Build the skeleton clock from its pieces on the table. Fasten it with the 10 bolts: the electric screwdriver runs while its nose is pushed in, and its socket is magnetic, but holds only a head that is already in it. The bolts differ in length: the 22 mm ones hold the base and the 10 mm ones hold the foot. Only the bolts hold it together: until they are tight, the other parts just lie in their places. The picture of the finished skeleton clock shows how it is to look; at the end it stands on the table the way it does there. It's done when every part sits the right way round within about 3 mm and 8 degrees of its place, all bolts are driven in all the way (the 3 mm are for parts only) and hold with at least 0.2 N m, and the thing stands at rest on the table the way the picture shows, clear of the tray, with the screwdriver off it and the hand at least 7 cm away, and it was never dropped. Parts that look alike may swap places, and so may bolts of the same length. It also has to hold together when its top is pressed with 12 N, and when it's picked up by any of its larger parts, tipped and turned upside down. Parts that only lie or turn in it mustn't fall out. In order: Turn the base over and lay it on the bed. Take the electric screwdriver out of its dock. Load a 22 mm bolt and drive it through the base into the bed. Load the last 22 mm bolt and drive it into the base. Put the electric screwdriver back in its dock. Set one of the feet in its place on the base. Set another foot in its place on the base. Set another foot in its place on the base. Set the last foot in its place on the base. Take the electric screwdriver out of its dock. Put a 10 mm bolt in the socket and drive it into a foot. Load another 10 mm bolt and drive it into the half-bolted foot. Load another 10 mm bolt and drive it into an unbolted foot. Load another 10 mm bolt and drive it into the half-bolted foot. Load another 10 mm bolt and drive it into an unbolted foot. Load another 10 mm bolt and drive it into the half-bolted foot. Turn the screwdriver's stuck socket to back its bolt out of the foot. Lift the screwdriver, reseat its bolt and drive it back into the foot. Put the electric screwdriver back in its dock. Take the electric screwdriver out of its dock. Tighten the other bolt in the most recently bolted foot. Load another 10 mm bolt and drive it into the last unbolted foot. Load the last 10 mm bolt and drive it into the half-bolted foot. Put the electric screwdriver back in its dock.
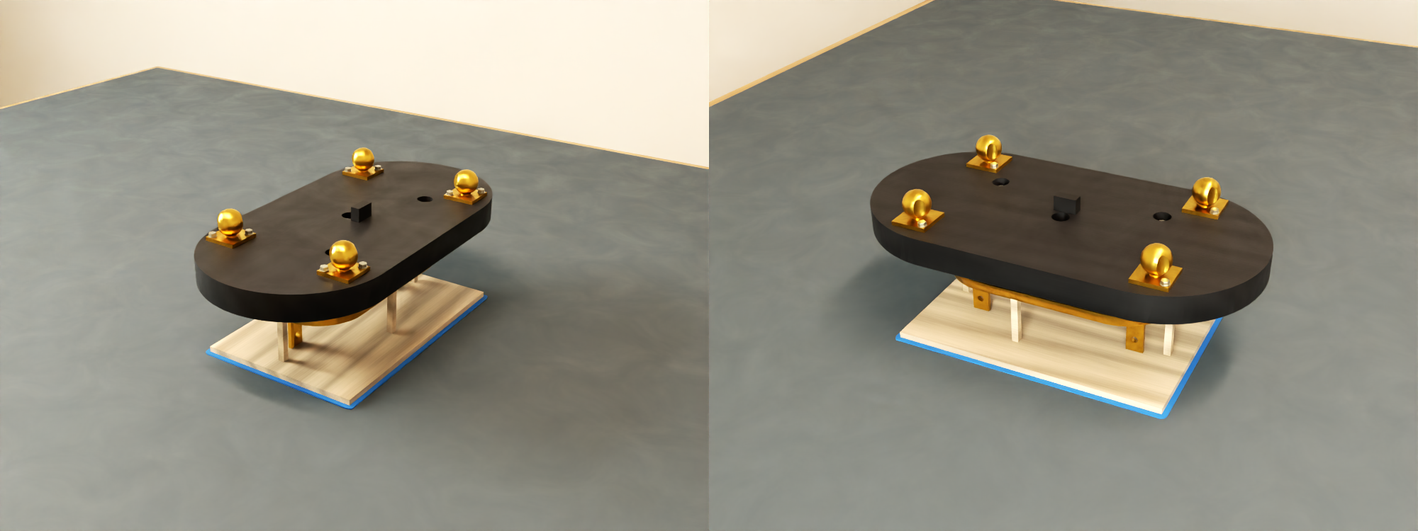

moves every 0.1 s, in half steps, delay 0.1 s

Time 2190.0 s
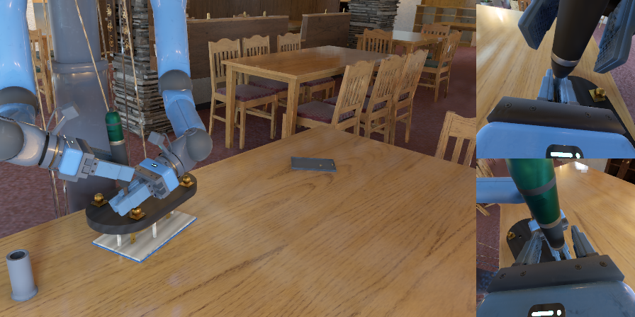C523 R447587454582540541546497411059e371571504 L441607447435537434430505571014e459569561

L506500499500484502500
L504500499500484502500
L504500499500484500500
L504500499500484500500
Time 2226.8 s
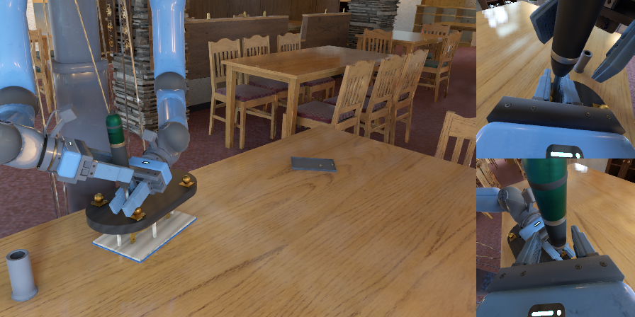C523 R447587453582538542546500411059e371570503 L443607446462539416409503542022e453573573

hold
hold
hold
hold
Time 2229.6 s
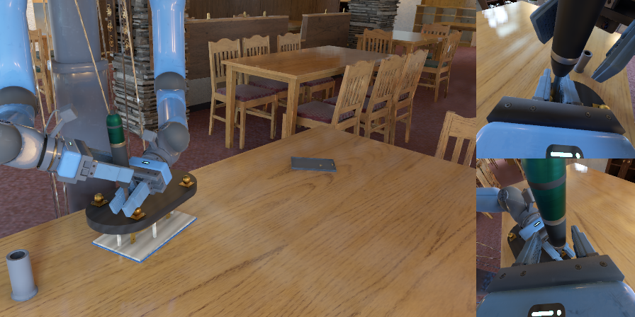C523 R447587453582538542546500411059e371570503 L443607446462539416409503542022e453573573

hold
hold
hold
hold
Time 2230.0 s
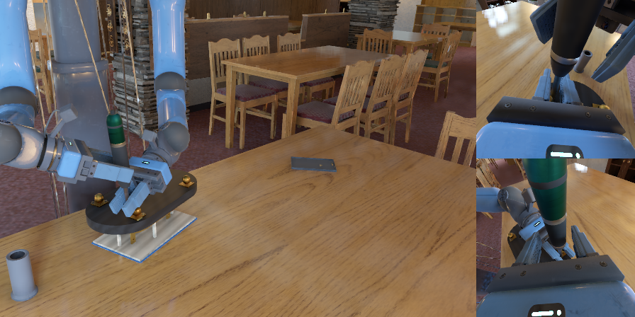C523 R447587453582538542546500411059e371570503 L443607446462539416409503542022e453573573

hold
hold
hold
hold
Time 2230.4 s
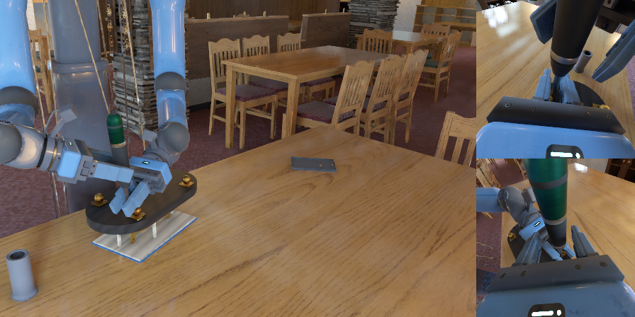C523 R447587453582538542546500411059e371570503 L443607446462539416409503542022e453573573

hold
hold
hold
hold
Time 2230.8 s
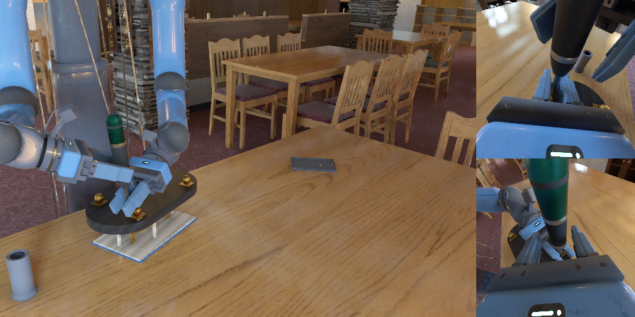C523 R447587453582538542546500411059e371570503 L443607446462539416409503542022e453573573

hold
hold
hold
L500500502500502500500
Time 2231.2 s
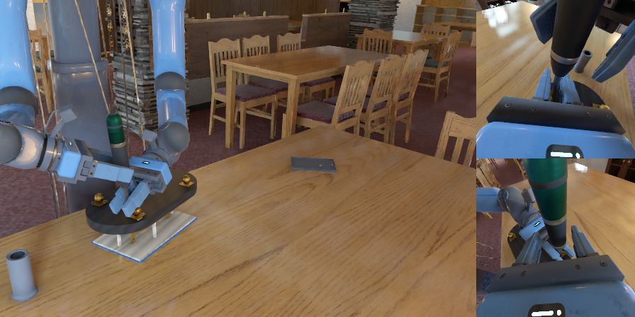C523 R447587453582538542546500411059e371570503 L443607446462539416409503542022e453573573

R502500500502500502500 L496500503500512502500
R502500500503500504500 L492500503502524502500
R504500497503500506500 L492500503502530502500
R506500497503500506500 L493500505503532504500
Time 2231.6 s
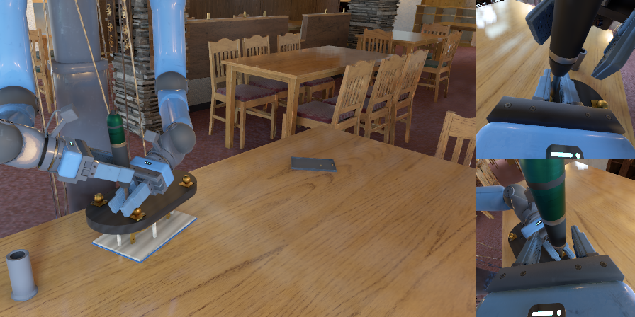C523 R447588453582539542546502411059e372570503 L442607446452539422415502553022e454572570

R504500499503500504500 L493500505505532503500
R504500499503500504500 L493498505503532504500
R502498498 L493498505503532504500
L495500505502532502500
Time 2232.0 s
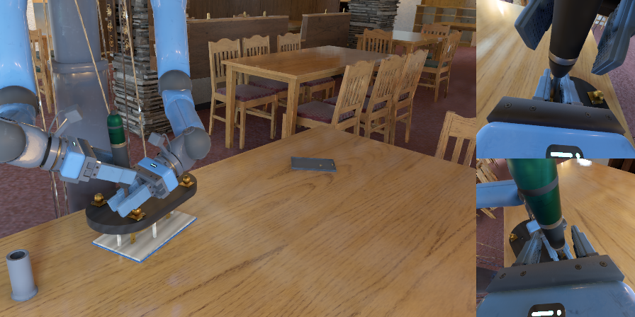C523 R448588452580541543545505411059e373570502 L441607447433538436430498572022e458569561

L495500505502532502500
L495500507505532503500
L495500509505532503500
L495500507502530502500
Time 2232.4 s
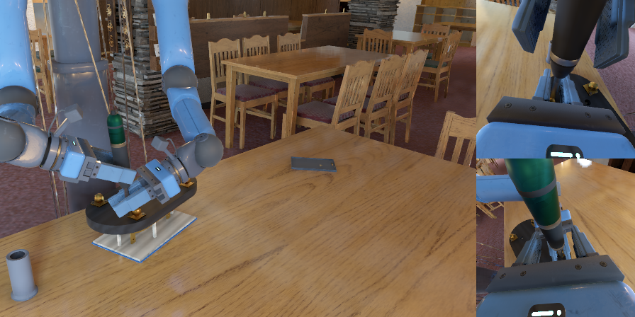C523 R448587452580541543545505411059e373570501 L440607449419538455450496586022e463564550

L497498505502520502500
hold
L500500502
hold
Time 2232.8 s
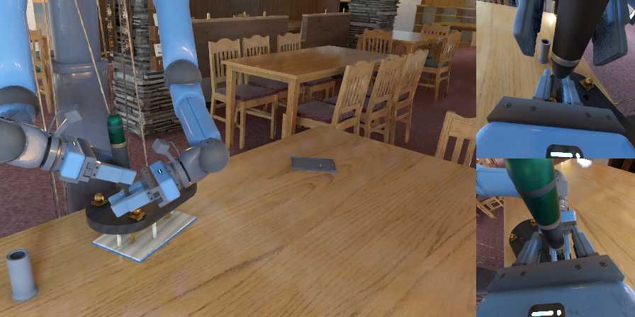C523 R448588452580541543545505411059e373570501 L439607449414537465460494592022e466559541

hold
hold
hold
hold
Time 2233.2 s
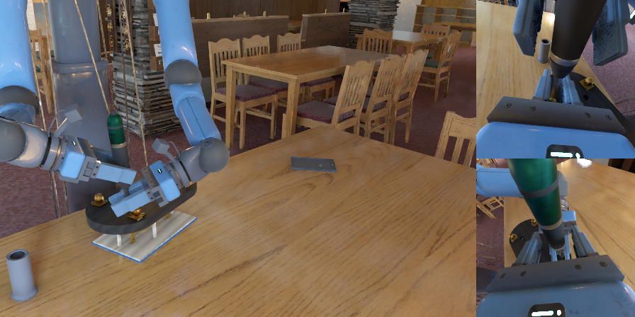C523 R448587452580541543545505411059e373570501 L439607450414538465460494592022e466559541

hold
hold
hold
hold
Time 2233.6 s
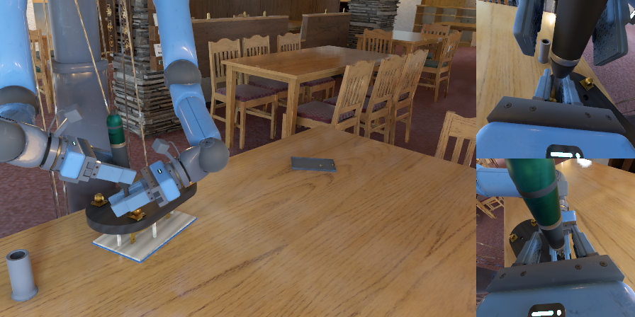C523 R448587452580541543545505411059e373570501 L439607449414538465460494592022e466559541

hold
hold
hold
hold
